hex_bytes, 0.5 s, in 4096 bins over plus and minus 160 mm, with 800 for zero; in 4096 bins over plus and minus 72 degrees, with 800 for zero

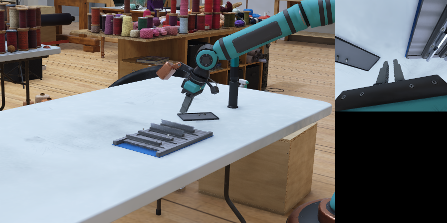R 76 514 2038, -35 93 14, -40 -1 -91, 14. Base. Camera 572, 1 25 97, 100 -2 0

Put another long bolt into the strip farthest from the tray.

86B39D8069C963AA6EE19800800800
